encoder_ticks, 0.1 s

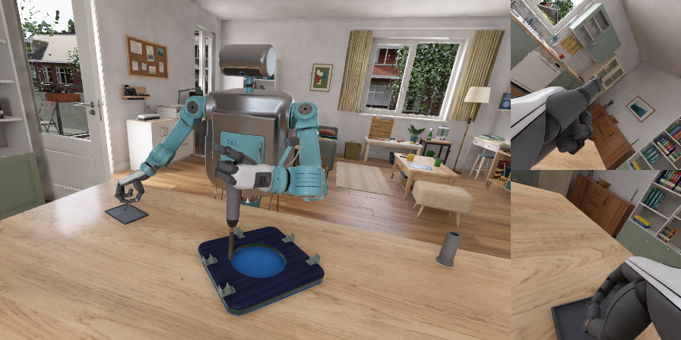R joints 10 38 -20 129 -5 -103 97, 431 -334 57, 25 8 -96, 41 -91 4, 0, tips 18 39 105, 19 51 108, 7 44 67. L joints 51 15 -7 75 97 -58 28, 639 113 340, -11 -99 8, -99 11 -4, 0, tips 65 -95 80, 22 -33 64, 5 -30 62. Torso joints 269. Base. Camera 1108 356 497, -91 -27 -30, -31 95 7
2160,2476,1819,3517,1993,876,3156,0,18,39,105,19,51,108,7,44,67,2632,2224,1971,2897,3154,1387,2365,0,65,-95,80,22,-33,64,5,-30,62,269,0,0,2048

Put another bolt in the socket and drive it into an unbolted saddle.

2209,2492,1795,3522,2043,894,3102,0,18,40,105,19,50,106,7,44,67,2663,2229,1949,2934,3146,1370,2430,0,63,-96,80,22,-36,61,5,-34,58,269,0,0,2048
